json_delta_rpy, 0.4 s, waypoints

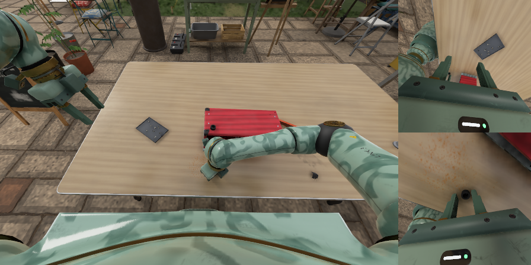R 303 -61 21, 0 0 -100, 63 -78 0, 32. L 417 328 273, -9 -22 -97, 100 -6 -8, 60. Base. Head 0 57. Camera 142 0 584, 54 0 -84, 0 -100 0

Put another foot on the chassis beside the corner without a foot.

{"right": {"position": {"x": 0.0, "y": -0.2, "z": -5.4}, "rotation": {"roll": -0.1, "pitch": -0.3, "yaw": -0.3}}, "left": {"position": {"x": 0.5, "y": -0.4, "z": -0.4}, "rotation": {"roll": 0.4, "pitch": 0.4, "yaw": -0.3}}, "base": {"forward": -0.1, "left": 0.2, "turn_left": 0.0}}
